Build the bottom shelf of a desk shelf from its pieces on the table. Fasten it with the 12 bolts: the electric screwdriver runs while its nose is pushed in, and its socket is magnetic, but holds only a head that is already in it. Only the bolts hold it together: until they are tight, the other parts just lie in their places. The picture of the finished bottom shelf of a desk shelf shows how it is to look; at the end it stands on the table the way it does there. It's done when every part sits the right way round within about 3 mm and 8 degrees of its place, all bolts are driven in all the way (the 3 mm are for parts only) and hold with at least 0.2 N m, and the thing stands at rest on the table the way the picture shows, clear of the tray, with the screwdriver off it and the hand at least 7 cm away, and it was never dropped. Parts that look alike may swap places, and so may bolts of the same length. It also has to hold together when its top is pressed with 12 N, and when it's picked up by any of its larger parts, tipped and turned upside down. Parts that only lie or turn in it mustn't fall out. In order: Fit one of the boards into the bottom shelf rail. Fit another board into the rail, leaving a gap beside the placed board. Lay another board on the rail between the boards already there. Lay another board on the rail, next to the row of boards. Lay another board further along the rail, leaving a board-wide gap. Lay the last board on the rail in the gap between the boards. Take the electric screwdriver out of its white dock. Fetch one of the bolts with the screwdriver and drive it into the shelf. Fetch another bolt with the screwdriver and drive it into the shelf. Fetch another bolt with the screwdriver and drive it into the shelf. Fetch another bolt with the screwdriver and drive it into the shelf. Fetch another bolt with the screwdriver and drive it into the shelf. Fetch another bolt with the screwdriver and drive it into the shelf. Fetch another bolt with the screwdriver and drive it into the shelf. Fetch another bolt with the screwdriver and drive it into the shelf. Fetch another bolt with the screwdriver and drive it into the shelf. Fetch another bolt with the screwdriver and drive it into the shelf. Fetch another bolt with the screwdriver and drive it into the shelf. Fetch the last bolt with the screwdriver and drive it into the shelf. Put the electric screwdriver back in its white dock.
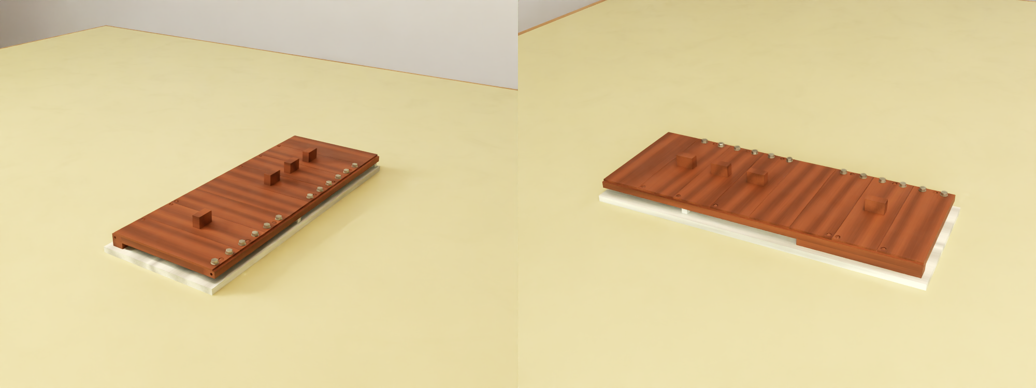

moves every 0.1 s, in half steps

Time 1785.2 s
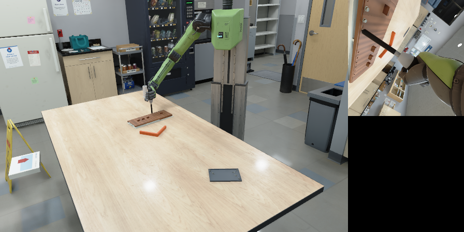C523 R440650696432505427574502432000t535564602i520538568m506537567r490534561e498590760

R498504501498502501500
hold
R501504502
hold
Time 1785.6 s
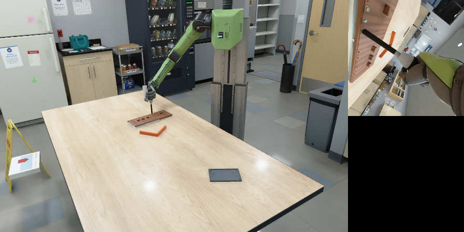C523 R440651696432505427573502432000t535564602i520538568m506537567r490534561e498590760

R501504502
Rm500509491
hold
hold
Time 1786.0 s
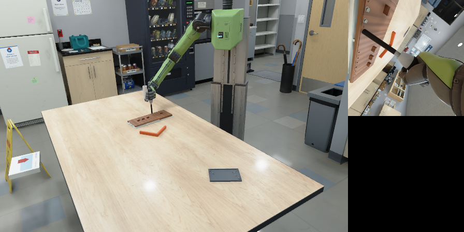C523 R440651696432505427573502432000t535564602i520538568m506537567r490534561e499590760

hold
hold
R500504500500502503500
hold
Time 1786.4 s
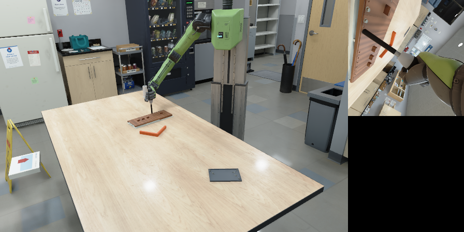C523 R440651696432505427573502432000t535564602i520538568m506537567r490534561e499590760

R501504502m499509490
hold
hold
R500504503
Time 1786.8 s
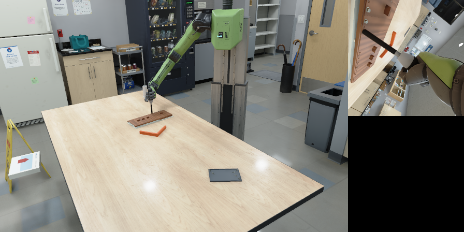C523 R440651696432505427573503432000t535564602i520538568m505537567r490534561e499590760

hold
hold
Rm500509490
hold
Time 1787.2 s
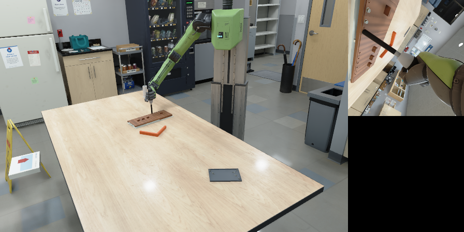C523 R440651696432505427573503432000t535564602i520538568m505537567r490534561e499590760

hold
Rm501509490
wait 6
Rm500509490
hold
hold
hold
hold
hold
R501500502
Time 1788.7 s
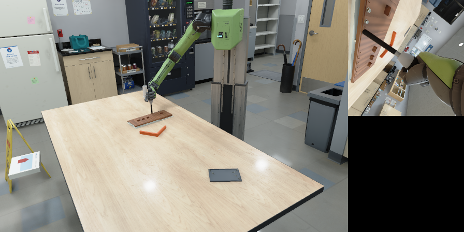C523 R440651696431505427573503431000t535564602i520538568m506537567r490534561e499590760

R501498502
R502496503498498501500
R502496503
R505498496504496505500
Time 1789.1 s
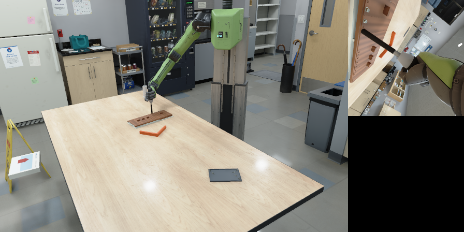C523 R440651696432505427573502432000t535564602i520538568m506537567r490534561e499589760

R512500486510496510500
R518502478518496514500
R522504476522496516500m499509490
R520506474524496517500
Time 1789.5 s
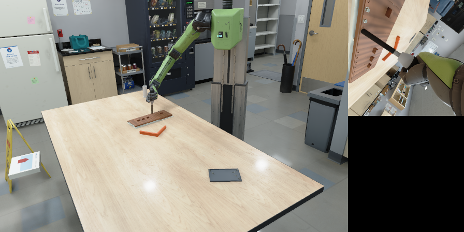C523 R444651691433507426574519435000t535564602i520538568m505537567r491534561e499586765

R519508472524498517500
R519508472524502517500
R519508475522502518500
R517510479521502517500m500509490
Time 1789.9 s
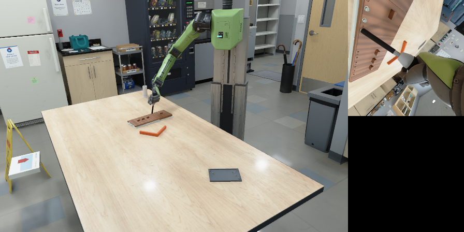C523 R448653686431511428569538439000t535564602i520538568m505537567r490534561e499583769

R515510481521504517500
R512504486515502513500
R507498492
R499490496
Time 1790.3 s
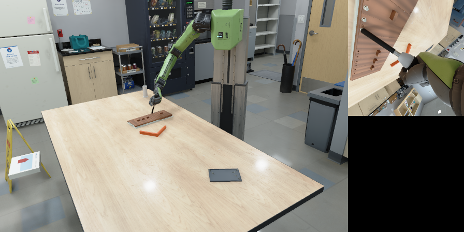C523 R449655683429512431565549442000t535564602i520538568m505537567r490534561e500583770

R494486495502498499500
R492486496m501509490
R496492498500498500500
hold
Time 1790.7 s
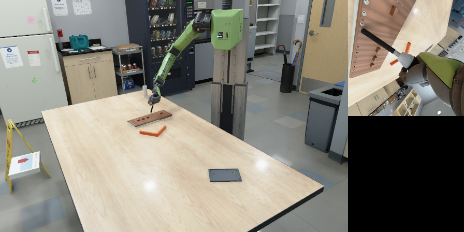C523 R448653682430512430566549443000t535564602i520538568m506537567r491534561e498582770

hold
hold
hold
hold
Rm500509491
hold
hold
hold
hold
Rm499509490
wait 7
Rm500509491
hold
hold
hold
Rm501509490
hold
hold
hold
hold
hold
hold
Rm500509490
Rr499509492
Ri500507490
hold
Rm499509491
hold
hold
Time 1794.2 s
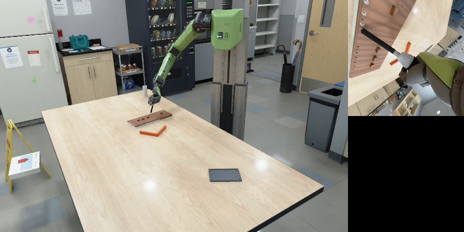C523 R448653682430512430566549442000t535564602i520538568m505537567r491534561e499582770

hold
hold
Ri501507490
hold
Rm500509491
hold
Rr500510493
Rm501509490
hold
Ri501506490
hold
hold
hold
hold
hold
Rm500509491r499509492
hold
hold
Rm499509490
Rr499510493
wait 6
Rm500509491
hold
hold
hold
Rr498509493
hold
hold
Rm501509490
hold
Rr500510492
hold
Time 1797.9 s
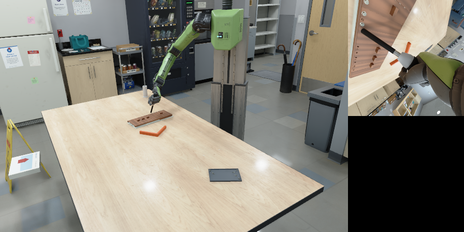C523 R448653682430512430566549442000t535564602i520538568m506537567r491534561e499582770

hold
hold
hold
hold
Rm500509491
hold
hold
Rm499509490
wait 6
Rr499510493
hold
Rm500509491
hold
hold
hold
Rm501509490
hold
hold
hold
hold
Rm500509490
hold
hold
hold
hold
hold
Rm499509490r499509492
hold
Ri501507490
hold
hold
hold
hold
hold
Rm500509491
hold
hold
hold
Rm501509490
hold
Rr499510493
hold
hold
hold
hold
Rm500509491
hold
hold
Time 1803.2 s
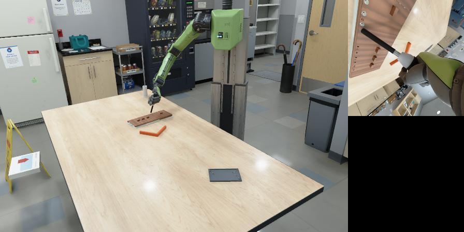C523 R448653682430512430566549442000t535564602i520538568m505537567r490534561e499582770

hold
Rm499509490
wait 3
R499494493499502498500
R495488474496504501500
R488478449490506503500
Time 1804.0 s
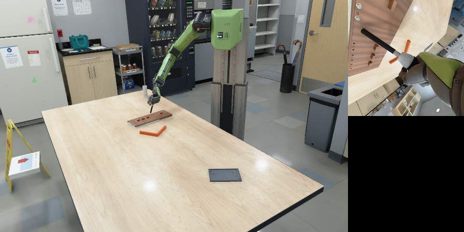C523 R447651679429509430565547440000t535564602i520538568m505537567r490534561e499583769

R482470425485508504500m500509490
R478464413481512505500
R474460408481512505500
R474458408482512504500
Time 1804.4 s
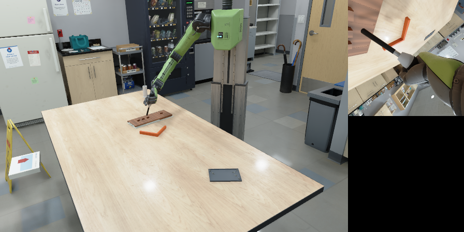C523 R442643661423497436558541429000t535564602i520538568m505537567r490534561e500591760

R476458410481514502500
R477458409482514499500
R479456408483514498500m501509490
R482454408485512497500
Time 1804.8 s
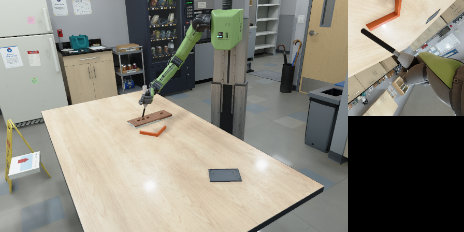C523 R436634642417489445550530419000t535564602i520538568m506537567r490534561e502600745

R483454409485512497500
R483452409486512495500
R484450408487512493500
R489450407488510491500
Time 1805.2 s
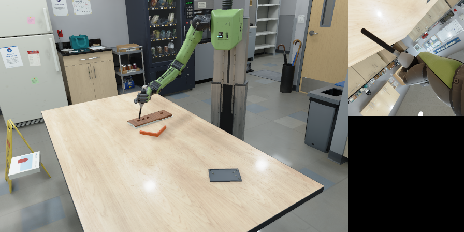C523 R432624622412487454543520412000t535564602i520538568m506537567r490534561e503604727

R492450408490510490500
R493450409490508490500m500509490
R495448412491508489500
R498446413493506488500
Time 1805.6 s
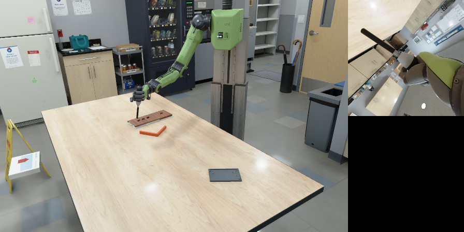C523 R430614603409490460539511408000t535564602i520538568m506537567r490534561e504604708

R500444412495506486500r500509492
R502444412496504488500
R506442414499504488500m499509491
R508440415500502487500
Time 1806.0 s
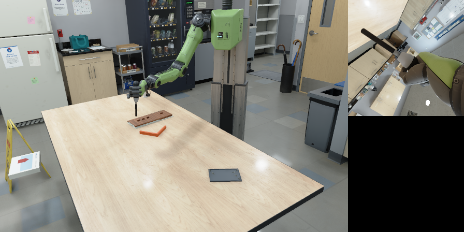C523 R429603585407496463536505407000t535564602i520538568m505537567r491534561e504599689

R507438418500502487500
R508440425500500487500
R509450440503500490500
R506464459504500492500r499510493
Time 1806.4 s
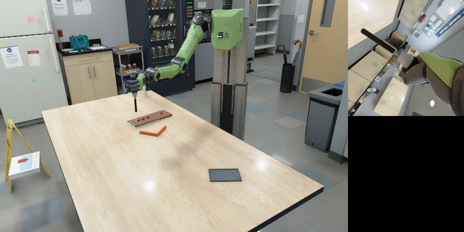C523 R430592571407503464536503407000t535564602i520538568m505537567r491534561e504590674

R505482481
R505492496
hold
R503498500m500509490
